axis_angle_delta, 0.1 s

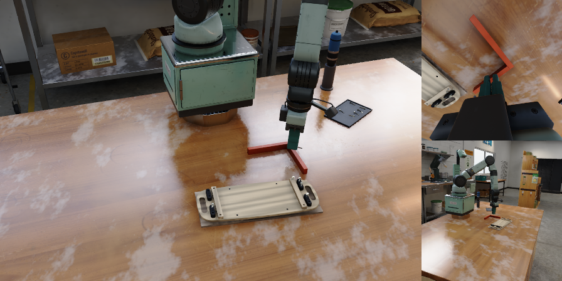R 317 153 813, 0 -1 -100, -84 55 0, 6. Camera 1178 -361 1541, -77 24 -59, 30 95 0

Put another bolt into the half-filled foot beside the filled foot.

position: -2.2 4.4 1.6; rotation: 0.00 0.00 1.00 5.5; gripper: 1.3
